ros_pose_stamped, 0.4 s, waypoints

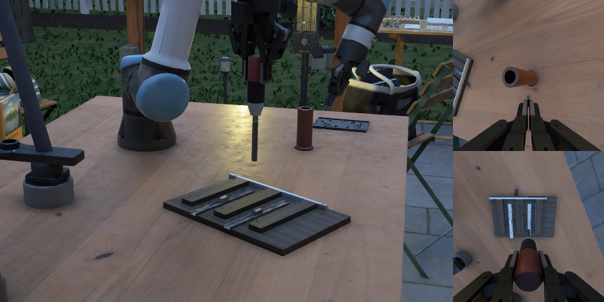R 430 -3 1059, -1 -2 -100, 87 -50 0, 31. L 514 521 880, -32 -37 -87, 8 91 -42, 2. Camera 687 -1263 1324, -23 92 -31, 97 24 0
right_pose: {position: {x: 0.4304, y: -0.0034, z: 1.0593}, orientation: {x: 0.865, y: 0.502, z: -0.007, w: 0.006}}
right_gripper: {position: 0.0313}
left_pose: {position: {x: 0.5140, y: 0.5206, z: 0.8802}, orientation: {x: -0.075, y: -0.964, z: 0.203, w: 0.152}}
left_gripper: {position: 0.0018}

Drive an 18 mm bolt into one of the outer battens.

right_pose: {position: {x: 0.4371, y: 0.0098, z: 1.0608}, orientation: {x: 0.865, y: 0.502, z: -0.007, w: 0.006}}
right_gripper: {position: 0.0100}
left_pose: {position: {x: 0.5063, y: 0.4082, z: 0.8826}, orientation: {x: 0.102, y: -0.902, z: 0.287, w: 0.306}}
left_gripper: {position: 0.0000}
